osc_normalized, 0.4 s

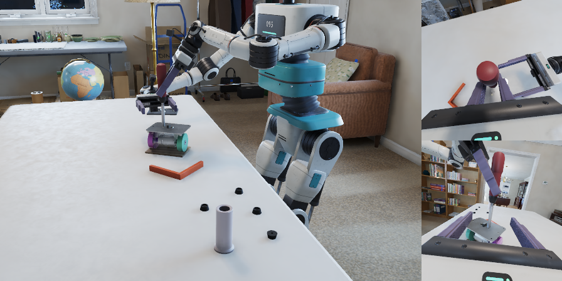R 580 -59 149, 9 100 1, 100 -9 0, 112. L 588 -9 228, 56 -14 -82, -26 -97 -1, 30. Base. Camera 981 1400 572, -36 -87 -34, -92 39 0

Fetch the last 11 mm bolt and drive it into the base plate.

[0.000, 0.000, 0.000, 0.000, 0.000, 0.000, -0.74, 0.006, 0.009, -0.005, 0.000, 0.000, 0.000, 0.68, 0.000, 0.000, 0.000]
